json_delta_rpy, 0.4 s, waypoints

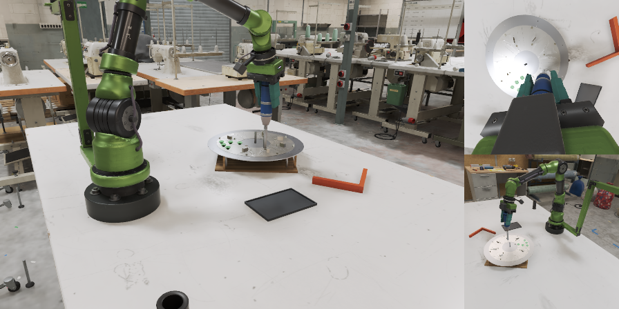R 447 24 199, 26 9 -96, 30 -95 0, 37. Camera -172 -743 401, 51 79 -35, 84 -54 1

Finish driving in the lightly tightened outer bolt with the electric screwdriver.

{"arm": {"position": {"x": 0.3, "y": -0.7, "z": 4.4}, "grip": 0.01}}
